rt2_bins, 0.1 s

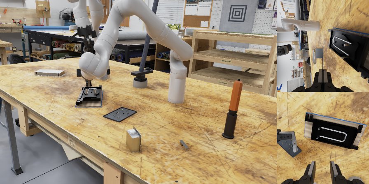R 399 -20 1010, -10 23 -97, -51 -85 -15, 28. L 488 70 927, -48 -80 -36, 17 31 -93, 0. Camera 1137 976 1203, -72 -62 -31, -67 74 5

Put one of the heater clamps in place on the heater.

0 128 128 128 128 128 128 170 120 115 129 125 143 130 255
